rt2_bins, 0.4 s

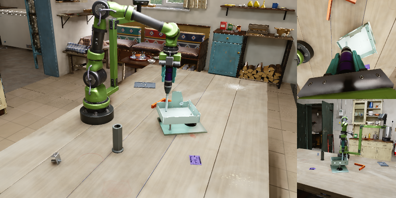R 329 119 989, 1 -2 -100, 96 28 0, 37. Camera 668 -895 1361, -36 84 -41, 91 41 4

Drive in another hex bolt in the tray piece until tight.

0 127 126 128 128 128 128 255
